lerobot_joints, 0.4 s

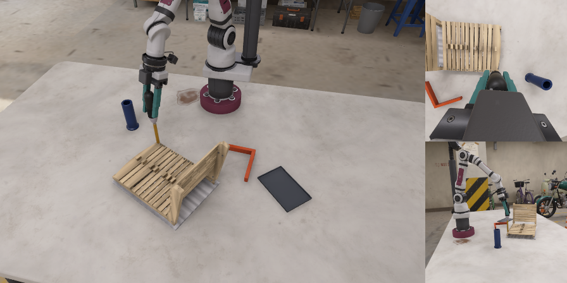R joints 25 7 126 -10 35 -5, 329 -156 183, 26 -13 -96, -46 -89 0, 31. Camera 993 191 765, -69 -16 -70, -22 98 -1
{"j1.pos": 25.1, "j2.pos": 7.1, "j3.pos": 125.7, "j4.pos": -10.1, "j5.pos": 34.7, "j6.pos": -5.5, "grip.pos": 39}

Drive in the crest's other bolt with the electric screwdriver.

{"j1.pos": 25.0, "j2.pos": 7.6, "j3.pos": 126.1, "j4.pos": -10.1, "j5.pos": 33.7, "j6.pos": -4.8, "grip.pos": 0}
